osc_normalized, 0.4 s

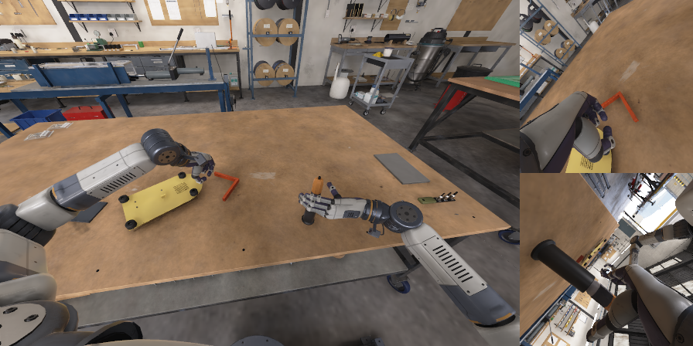R 541 -87 153, 76 65 -6, -65 75 -11, 96, tips 15 -12 123, 21 106 124, 4 106 126, -12 107 121, -28 104 102. L 539 300 142, -1 -1 -100, -98 18 1, 3, tips 18 -34 106, 18 -60 108, 6 -44 74, -10 -40 66, -22 -39 59. Base. Head 12 42. Camera 132 17 580, 73 15 -67, 20 -98 0

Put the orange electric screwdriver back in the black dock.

[-0.302, -0.256, 0.004, -0.001, 0.002, 0.010, -1.00, 0.000, 0.000, 0.000, 0.000, 0.000, 0.000, 0.000, 0.000, 0.000, 0.000, 0.000, 0.000, 0.000, 0.000, 0.000, 0.000, 0.000, 0.000, 0.000, 0.000, 0.000, 0.93, 0.000, 0.000, 0.000, 0.000, 0.000, 0.000, 0.000, 0.000, 0.000, 0.000, 0.000, 0.000, 0.000, 0.000, 0.000, 0.000, 0.000, 0.000, 0.000, 0.000]
